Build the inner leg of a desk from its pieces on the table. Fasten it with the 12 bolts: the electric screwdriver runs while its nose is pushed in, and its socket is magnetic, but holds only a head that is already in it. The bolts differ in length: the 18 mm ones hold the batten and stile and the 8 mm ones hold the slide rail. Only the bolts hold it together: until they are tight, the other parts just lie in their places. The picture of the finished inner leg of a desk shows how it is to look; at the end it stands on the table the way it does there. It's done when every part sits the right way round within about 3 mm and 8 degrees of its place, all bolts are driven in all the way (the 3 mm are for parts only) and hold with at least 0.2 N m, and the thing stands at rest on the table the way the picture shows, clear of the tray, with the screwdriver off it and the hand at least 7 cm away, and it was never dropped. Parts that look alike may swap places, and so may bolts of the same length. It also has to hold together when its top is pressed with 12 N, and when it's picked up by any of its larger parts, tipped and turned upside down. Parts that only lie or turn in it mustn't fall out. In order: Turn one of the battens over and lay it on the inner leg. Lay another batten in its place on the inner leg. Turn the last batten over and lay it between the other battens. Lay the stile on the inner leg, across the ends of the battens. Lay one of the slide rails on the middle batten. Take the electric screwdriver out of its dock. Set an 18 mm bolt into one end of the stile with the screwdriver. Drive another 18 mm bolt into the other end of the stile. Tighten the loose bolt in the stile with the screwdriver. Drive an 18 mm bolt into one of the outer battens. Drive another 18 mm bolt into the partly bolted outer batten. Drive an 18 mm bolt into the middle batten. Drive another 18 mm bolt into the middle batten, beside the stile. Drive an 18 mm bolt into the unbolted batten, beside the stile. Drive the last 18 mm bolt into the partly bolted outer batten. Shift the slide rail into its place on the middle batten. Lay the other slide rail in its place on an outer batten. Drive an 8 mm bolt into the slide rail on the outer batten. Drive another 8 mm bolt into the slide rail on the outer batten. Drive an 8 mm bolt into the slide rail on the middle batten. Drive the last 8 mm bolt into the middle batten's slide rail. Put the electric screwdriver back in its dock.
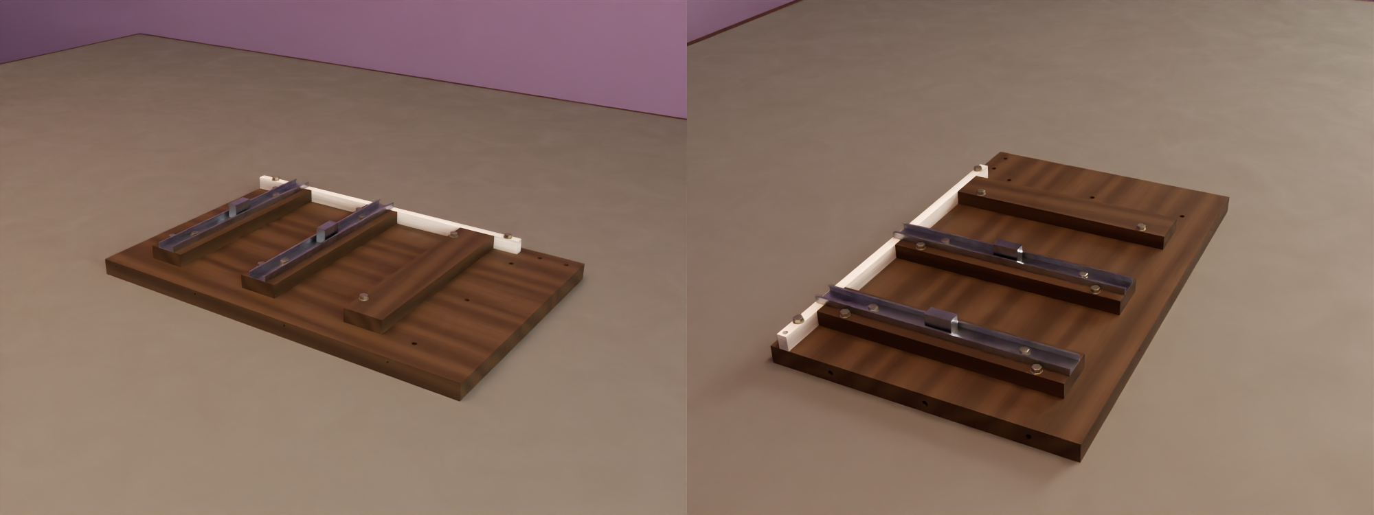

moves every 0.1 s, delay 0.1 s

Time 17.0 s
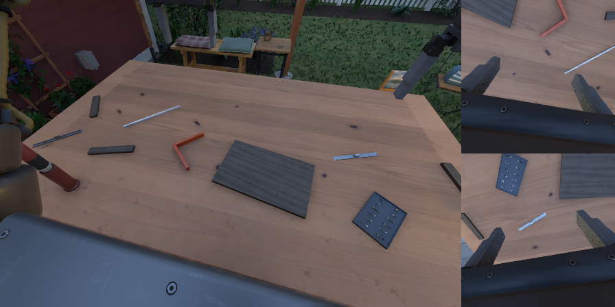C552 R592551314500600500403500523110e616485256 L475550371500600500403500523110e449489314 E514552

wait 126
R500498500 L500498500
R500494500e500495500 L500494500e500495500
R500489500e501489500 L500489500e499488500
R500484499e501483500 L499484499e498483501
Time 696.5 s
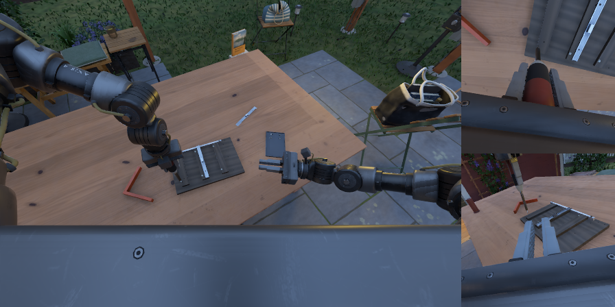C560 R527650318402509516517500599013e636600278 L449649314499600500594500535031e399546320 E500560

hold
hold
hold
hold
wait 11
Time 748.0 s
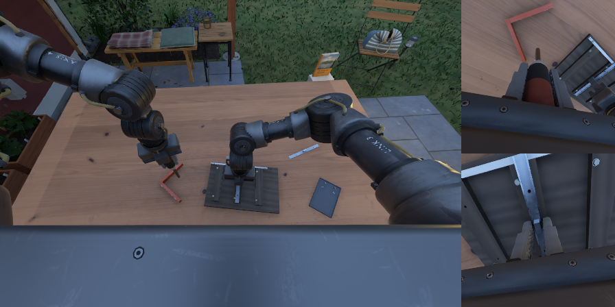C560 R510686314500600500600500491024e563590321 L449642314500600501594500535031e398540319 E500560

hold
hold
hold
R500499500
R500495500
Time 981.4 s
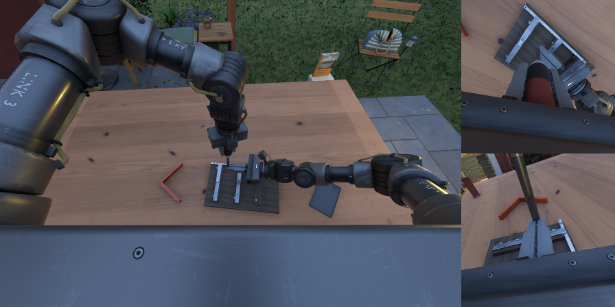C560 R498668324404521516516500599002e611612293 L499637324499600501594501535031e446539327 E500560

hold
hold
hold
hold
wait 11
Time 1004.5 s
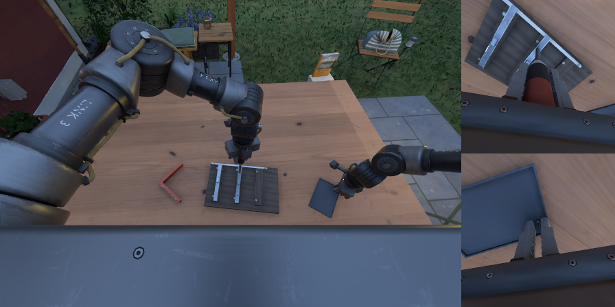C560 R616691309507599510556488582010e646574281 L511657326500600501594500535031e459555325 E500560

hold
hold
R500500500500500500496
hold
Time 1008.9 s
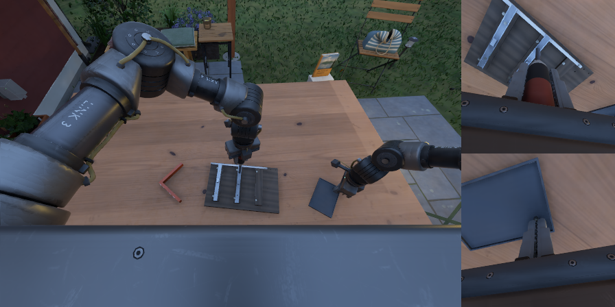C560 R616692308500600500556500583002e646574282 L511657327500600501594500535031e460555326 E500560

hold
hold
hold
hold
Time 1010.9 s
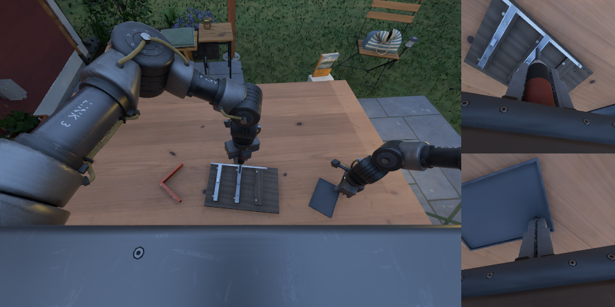C560 R616692308500600500556500583002e646574282 L511657327500600501594499535031e459555326 E500560

hold
hold
hold
hold
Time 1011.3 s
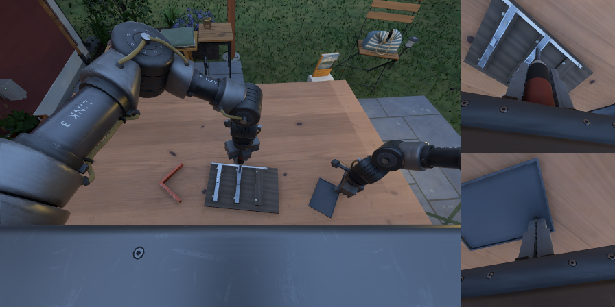C560 R616692308500600500556500583002e646574282 L511657327500600501594499535031e459555326 E500560

hold
hold
hold
hold
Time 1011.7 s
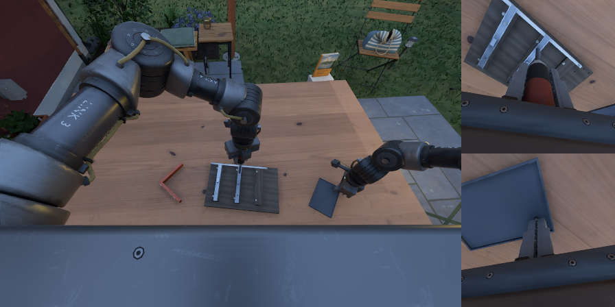C560 R616692308500600500556500583002e646574282 L511657327500600501594499535031e459555326 E500560

hold
hold
hold
hold
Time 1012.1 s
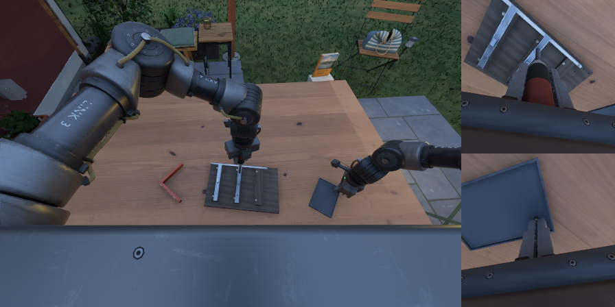C560 R616692308500600500556500583002e646574282 L511657327500600501594499535031e459555326 E500560

hold
hold
hold
L498502501
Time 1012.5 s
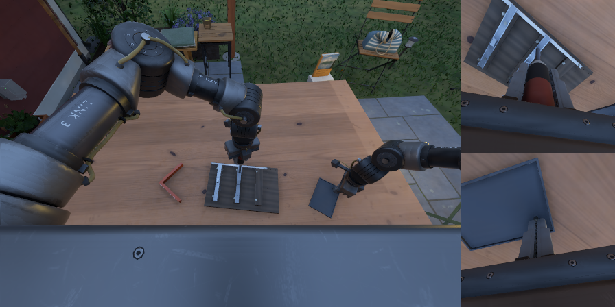C560 R616692308500600500556500583002e646574282 L511657327500600501594499535031e459555326 E500560

hold
hold
hold
hold
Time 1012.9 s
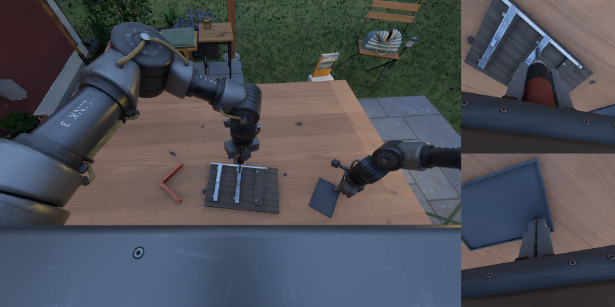C560 R616692308500600500556500583002e646574282 L511658327500600501594499535031e459556326 E500560

hold
hold
hold
hold
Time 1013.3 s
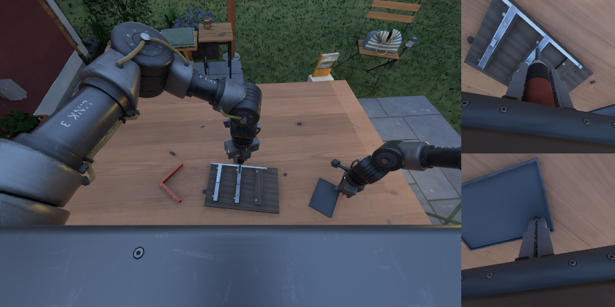C560 R616692308500600500556500583002e646574282 L511657327500600501594499535031e459556326 E500560

hold
hold
hold
hold
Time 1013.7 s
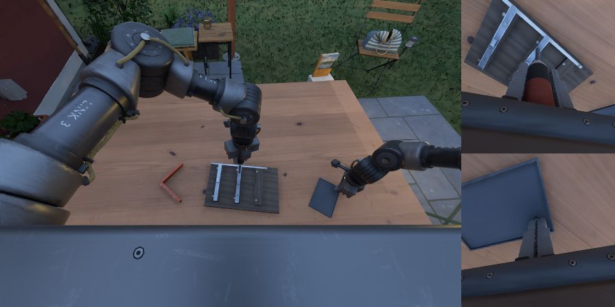C560 R616692308500600500556500583002e646574282 L511657327500600501594499535031e459556326 E500560

hold
hold
hold
hold
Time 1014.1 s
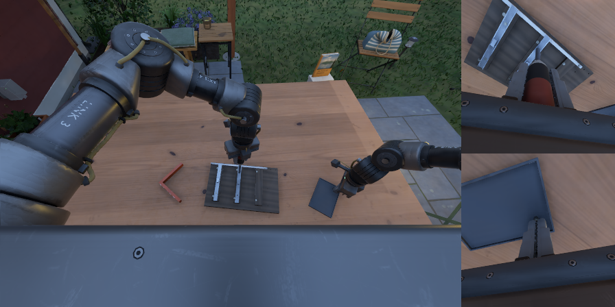C560 R616692308500600500556500583002e646574282 L511657327500600501594499535031e459556326 E500560

hold
hold
hold
hold
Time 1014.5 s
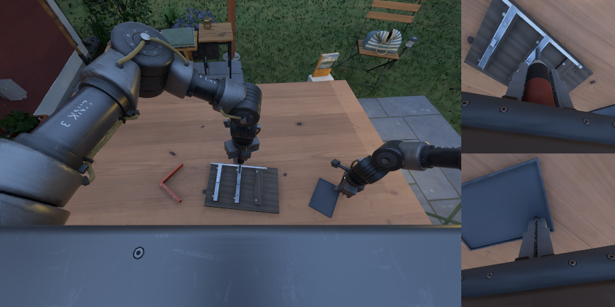C560 R616692308500600500556500583002e646574282 L511657327500600501594500535031e459556326 E500560

hold
hold
hold
hold
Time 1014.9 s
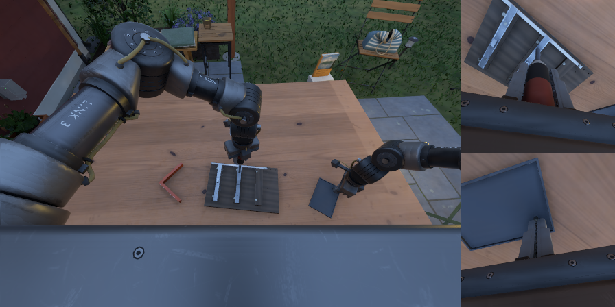C560 R616692308500600500556500583002e646574282 L511657327500600501594500535031e459556326 E500560

hold
hold
hold
hold
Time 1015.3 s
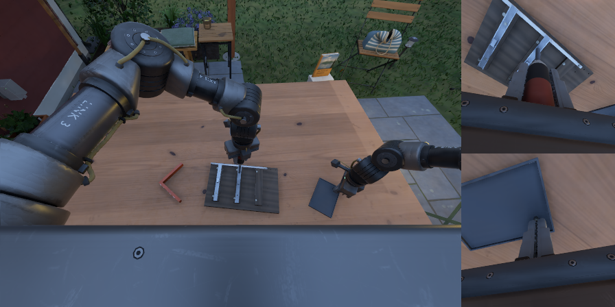C560 R616692308500600500556500583002e646574282 L511657327500600501594500535031e459556326 E500560

hold
hold
hold
hold
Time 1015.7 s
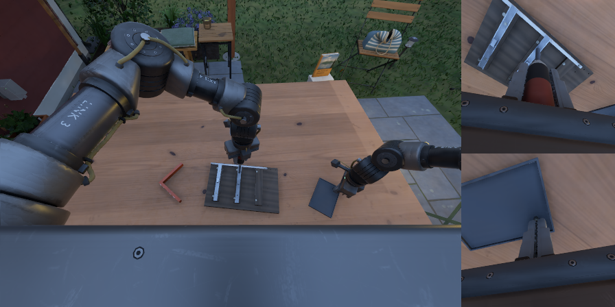C560 R616692308500600500556500583002e646574282 L511657327500600501594500535031e459556326 E500560

hold
hold
hold
hold
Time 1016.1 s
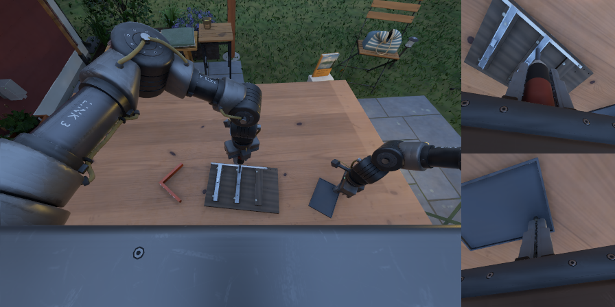C560 R616692308500600500556500583002e646574282 L511657327500600501594500535031e459556326 E500560

hold
hold
hold
hold
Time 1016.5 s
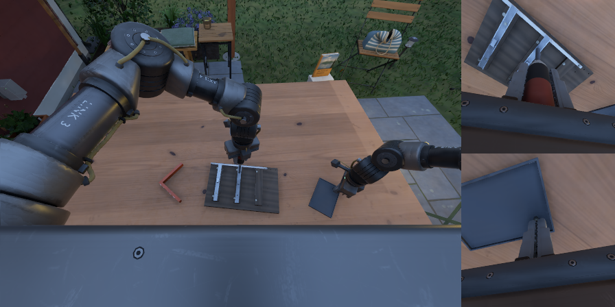C560 R616692308500600500556500583002e646574282 L511657327500600501594500535031e459556326 E500560

hold
hold
hold
hold
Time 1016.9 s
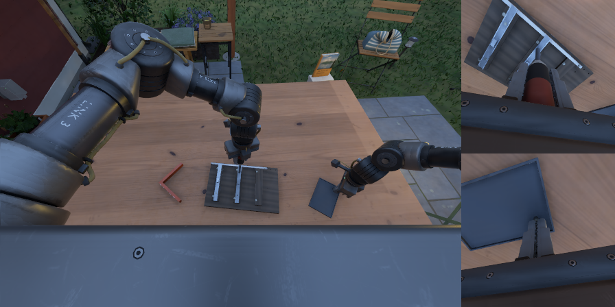C560 R616692308500600500556500583002e646574282 L511657327500600501594500535031e459556326 E500560

hold
hold
hold
hold
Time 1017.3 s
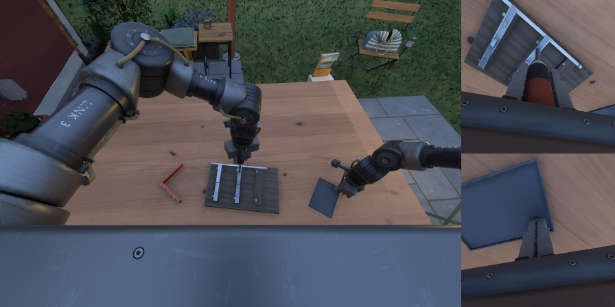C560 R616692308500600500556500583002e646574282 L511657327500600501594500535031e459556326 E500560

hold
hold
hold
hold
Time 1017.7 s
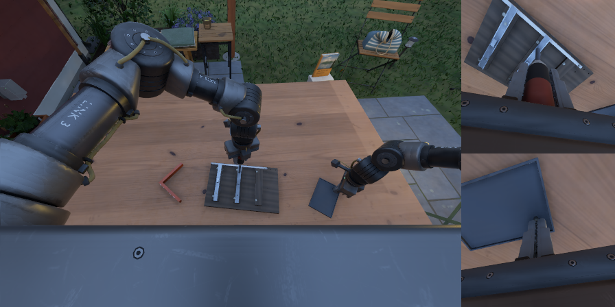C560 R616692308500600500556500583002e646574282 L511657327500600501594500535031e459556326 E500560

hold
hold
hold
hold
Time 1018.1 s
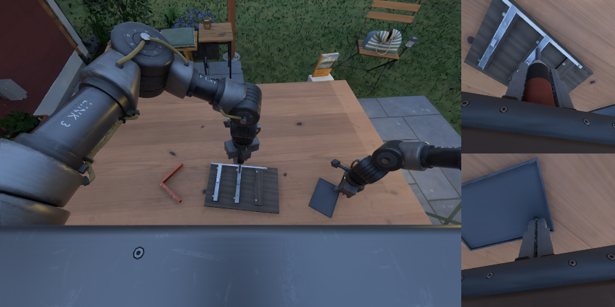C560 R616692308500600500556500583002e646574282 L511657327500600501594500535031e459556326 E500560

hold
hold
hold
hold
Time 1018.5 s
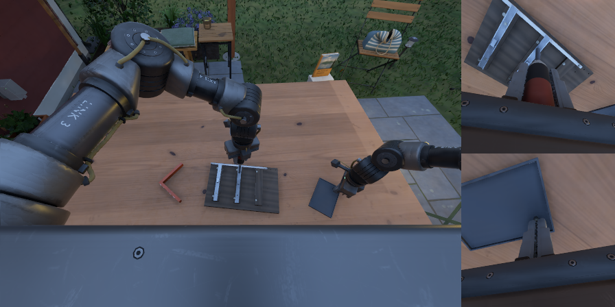C560 R616692308500600500556500583002e646574282 L511657327500600501594500535031e459556326 E500560

hold
hold
hold
hold
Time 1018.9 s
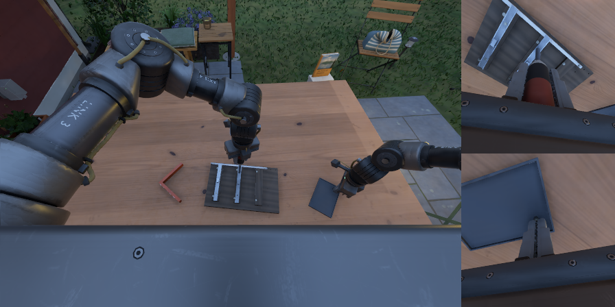C560 R616692308500600500556500583002e646574282 L511657327500600501594500535031e459556326 E500560

hold
hold
hold
hold
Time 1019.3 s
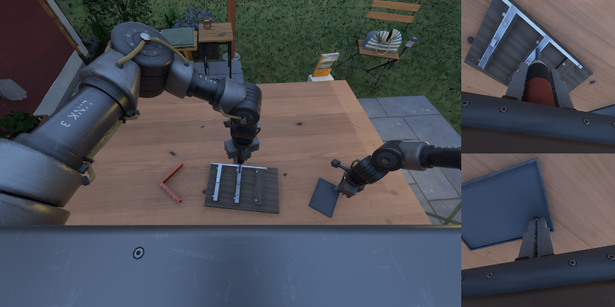C560 R616692308500600500556500583002e646574282 L511657327500600501594500535031e459556326 E500560

hold
hold
hold
hold
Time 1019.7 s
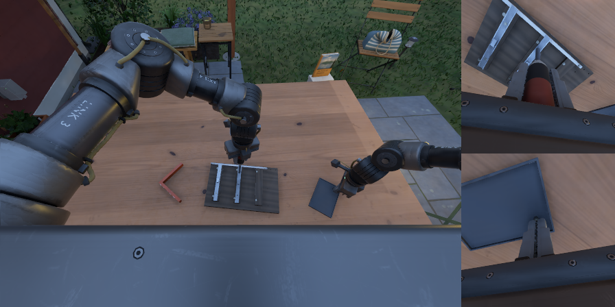C560 R616692308500600500556500583002e646574282 L511657327500600501594500535031e459556326 E500560

hold
hold
hold
hold
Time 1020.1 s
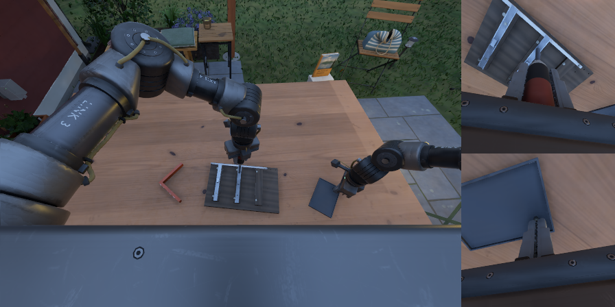C560 R616692308500600500556500583002e646574282 L511657327500600501594500535031e459556326 E500560

hold
hold
hold
hold
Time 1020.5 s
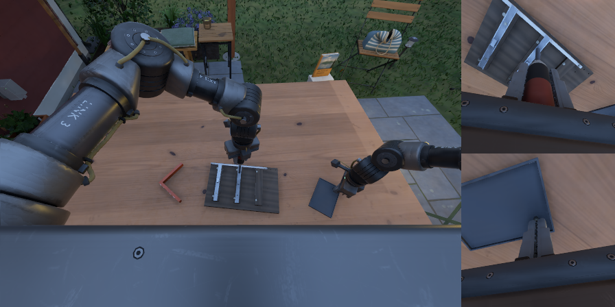C560 R616692308500600500556500583002e646574282 L511657327500600501594500535031e459556326 E500560

hold
hold
hold
hold
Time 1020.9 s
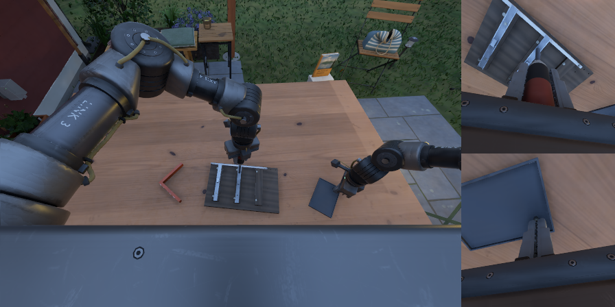C560 R616692308500600500556500583002e646574282 L511657327500600501594500535031e459556326 E500560

hold
hold
hold
hold
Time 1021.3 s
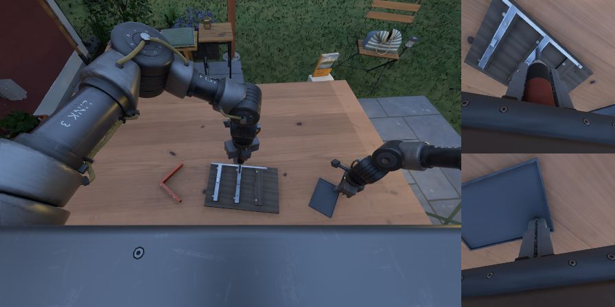C560 R616692308500600500556500583002e646574282 L511657327500600501594500535031e459556326 E500560

hold
hold
hold
hold
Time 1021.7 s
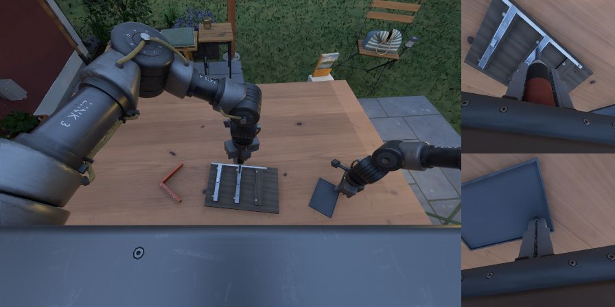C560 R616692308500600500556500583002e646574282 L511657327500600501594500535031e459556326 E500560

hold
hold
hold
hold
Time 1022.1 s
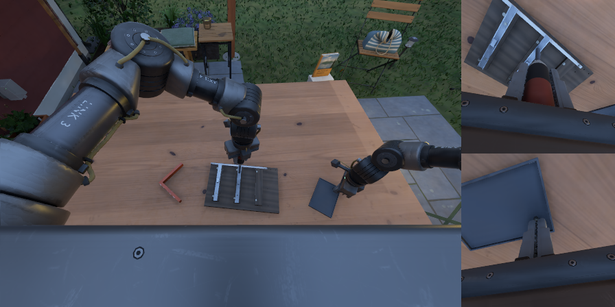C560 R616692308500600500556500583002e646574282 L511657327500600501594500535031e459556326 E500560

hold
hold
hold
hold
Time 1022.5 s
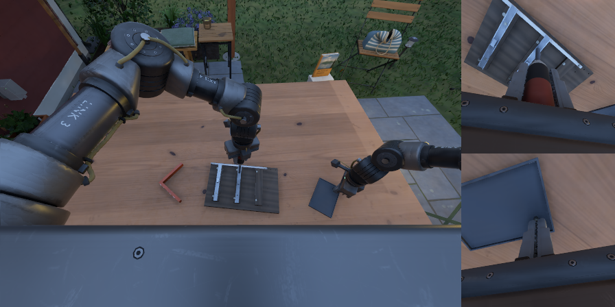C560 R616692308500600500556500583002e646574282 L511657327500600501594500535031e459556326 E500560

hold
hold
hold
hold
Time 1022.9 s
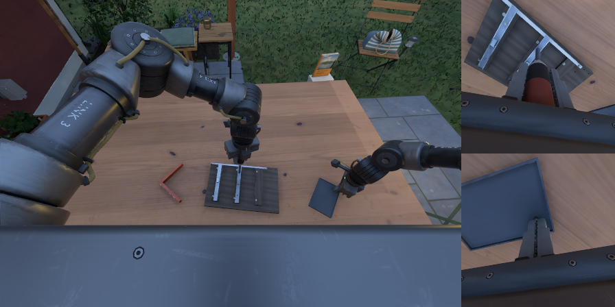C560 R616692308500600500556500583002e646574282 L511657327500600501594500535031e459556326 E500560

hold
hold
hold
hold
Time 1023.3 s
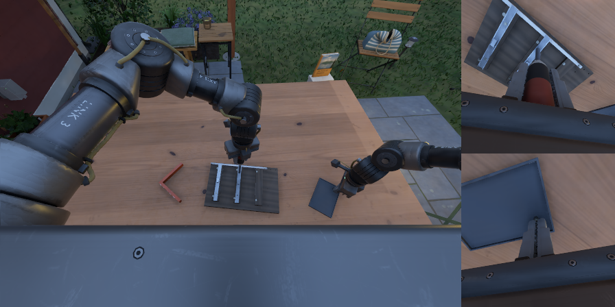C560 R616692308500600500556500583002e646574282 L511657327500600501594500535031e459556326 E500560

hold
hold
hold
hold
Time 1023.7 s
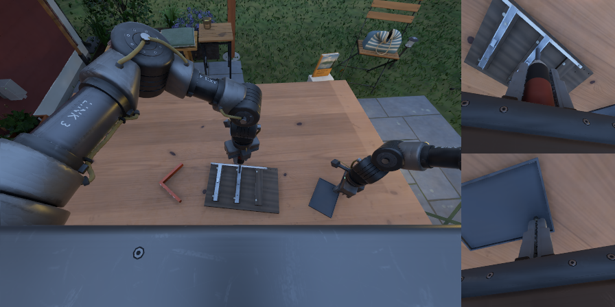C560 R616692308500600500556500583002e646574282 L511657327500600501594500535031e459556326 E500560

hold
L499500500
L500496500
L500491500
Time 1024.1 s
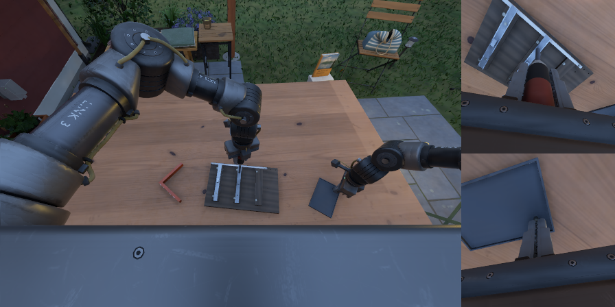C560 R616692308500600500556500583002e646574282 L511657327500600501594499535031e459556326 E500560

L502488499
L502489498499500500500
hold
hold
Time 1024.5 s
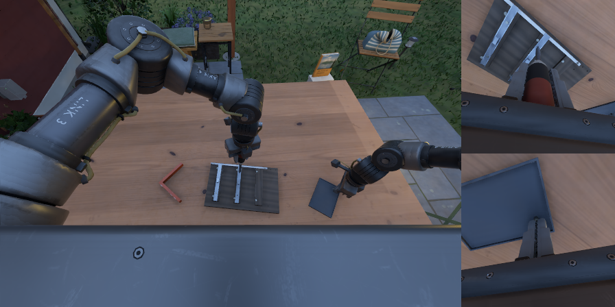C560 R616692308500600500556500583002e646574282 L511654326500600501594500535031e459553326 E500560

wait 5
L500499500
hold
hold
hold
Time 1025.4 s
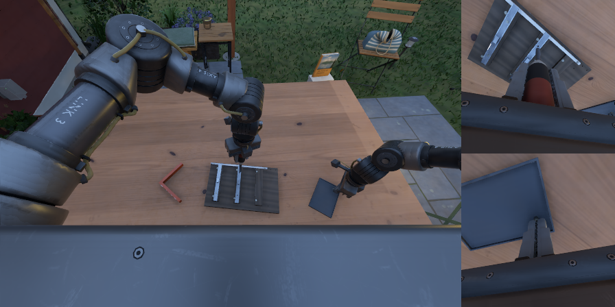C560 R616692307500600500556500583002e646574282 L511653326500600500594500535031e459553326 E500560

hold
hold
hold
hold
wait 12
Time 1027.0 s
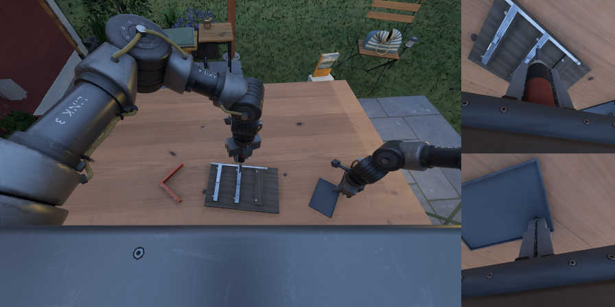C560 R616692307500600500556500583002e646574282 L511653326500600500594500535031e459553326 E500560

hold
hold
hold
hold
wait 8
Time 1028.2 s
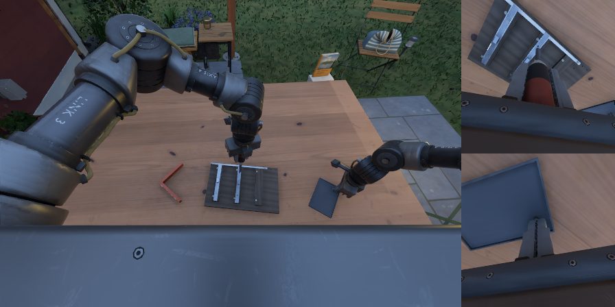C560 R616692307500600500556500583002e646574282 L511653326500600500594500535031e459553326 E500560

hold
hold
hold
hold
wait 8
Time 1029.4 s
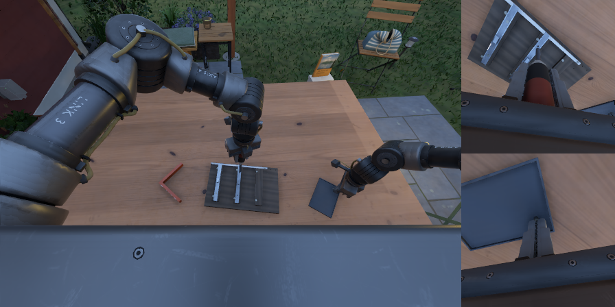C560 R616692307500600500556500583002e646574282 L511653326500600500594500535031e459553326 E500560

hold
hold
hold
hold
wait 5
